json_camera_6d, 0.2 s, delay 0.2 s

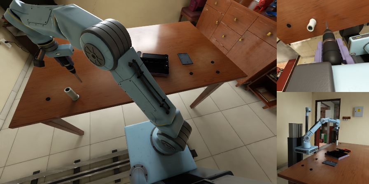R -367 -140 507, 0 53 85, 99 -14 9, 32. Base. Camera 636, 0 -54 -84
{"arm": {"position": [-0.367, -0.140, 0.507], "rotation": [-0.163, -0.836, 0.523, 0.987, -0.139, 0.086], "gripper": 0.032}, "base": [0.000, 0.000, 0.000]}

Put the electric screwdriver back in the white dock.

{"arm": {"position": [-0.437, -0.120, 0.487], "rotation": [-0.156, -0.837, 0.524, 0.988, -0.132, 0.083], "gripper": 0.000}, "base": [0.000, 0.000, 0.000]}
